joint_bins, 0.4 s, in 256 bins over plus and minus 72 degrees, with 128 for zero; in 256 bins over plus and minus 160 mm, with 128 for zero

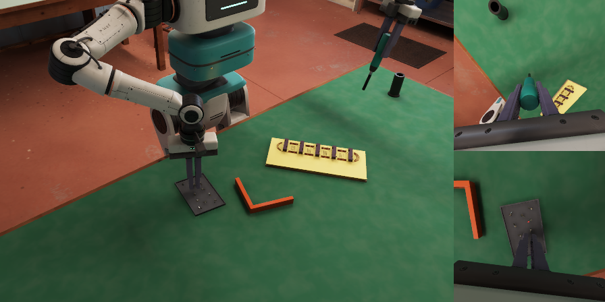R joints 83 68 -113 119 -108 66 86, 351 -307 36, 0 0 -100, -50 -87 1, 7. L joints 75 76 -61 91 -81 106 -91, 408 440 254, -7 -21 -98, 95 -30 -1, 35. Torso joints 383. Base. Camera 1063 -785 854, -59 50 -63, 63 77 1

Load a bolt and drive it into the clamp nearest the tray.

128 128 128 128 128 128 128 17 127 119 124 139 137 119 128 48 128 128 128 128
